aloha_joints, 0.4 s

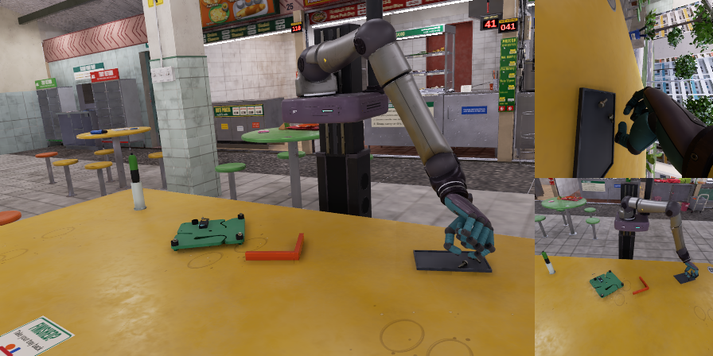R joints -56 84 16 74 42 -44 -84, 401 530 28, 61 -15 -78, 31 95 6, 6, tips 17 32 106, 18 62 108, 6 44 74, -10 40 66, -21 39 59. Torso joints 815. Base. Camera 1289 724 421, -77 -60 -22, -60 80 -8
[-0.973, 1.474, 0.283, 1.289, 0.738, -0.775, -1.465, 0.07, 0.017, 0.032, 0.106, 0.018, 0.062, 0.108, 0.006, 0.044, 0.074, -0.010, 0.040, 0.066, -0.021, 0.039, 0.059, 0.815, 0.000, 0.000, 0.000]

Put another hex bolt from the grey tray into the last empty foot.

[-1.117, 1.596, 0.237, 1.166, 0.848, -1.025, -1.574, 0.06, 0.018, 0.032, 0.107, 0.018, 0.062, 0.108, 0.006, 0.044, 0.074, -0.010, 0.040, 0.066, -0.021, 0.039, 0.059, 0.814, 0.000, 0.000, 0.000]
